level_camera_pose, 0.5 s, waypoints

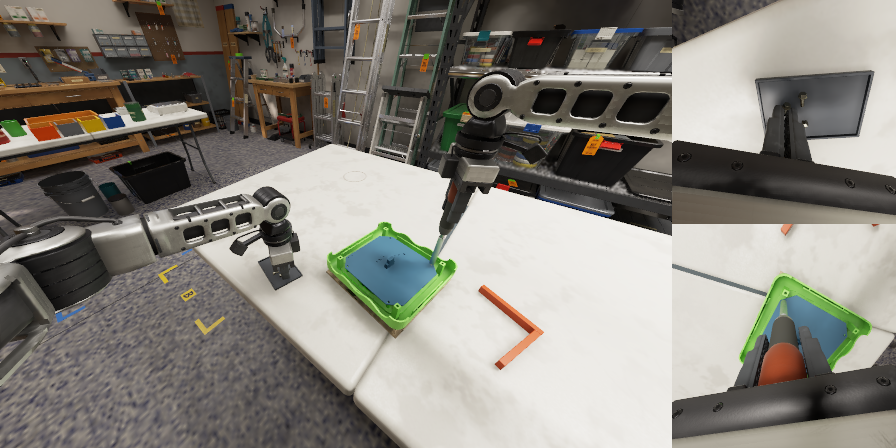R 237 262 379, 0 100 0, -15 0 -99, 35. L -131 455 378, 0 100 0, -33 0 95, 3. Base. Head -6 38. Camera 470, 0 62 79, 100 0 0
R559565345500600500485500401035 L467614344500600500467500595003 B500500500 E500500

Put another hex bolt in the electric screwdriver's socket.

R558565345500600500485500401000 L467614345500600500467500595004
